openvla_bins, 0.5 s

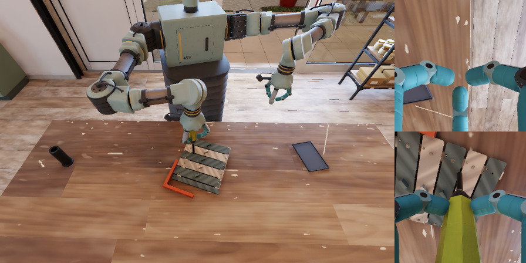R -17 23 772, 0 62 78, 52 -67 53, 25, tips 0 -21 132, 17 10 132, -17 10 132. L 342 -141 845, 1 63 77, -45 -69 57, 15, tips 0 15 133, 14 -8 133, -14 -8 133. Base. Camera 748, -1 -63 -78

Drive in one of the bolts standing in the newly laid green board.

128 128 130 128 128 128 18 128 128 128 128 128 128 128 128 128 128 128 128 128 128 128 27 128 128 128 128 128 128 128 128 128 128 128 128
